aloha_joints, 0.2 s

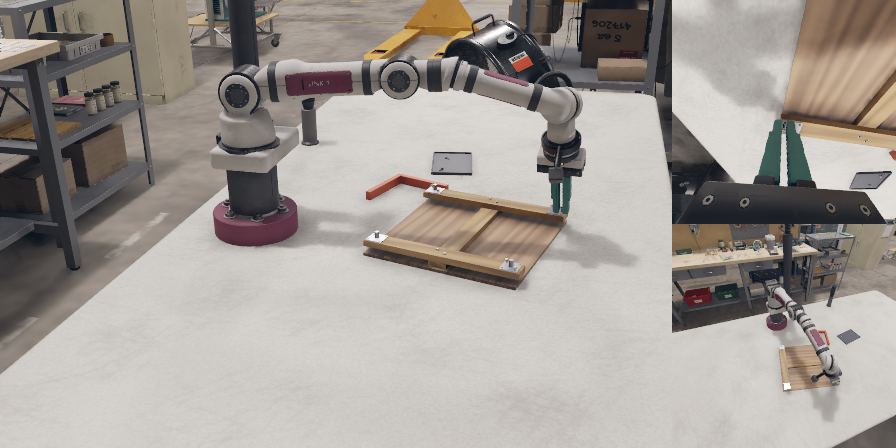R joints -5 78 27 -3 84 -109, 589 134 812, 5 36 -93, -99 13 -1, 6. Camera 624 -1317 1419, -30 86 -41, 95 31 -4
[-0.081, 1.366, 0.470, -0.044, 1.473, -1.899, 0.08]

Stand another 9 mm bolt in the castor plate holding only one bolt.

[-0.082, 1.366, 0.476, -0.040, 1.465, -1.898, 0.00]
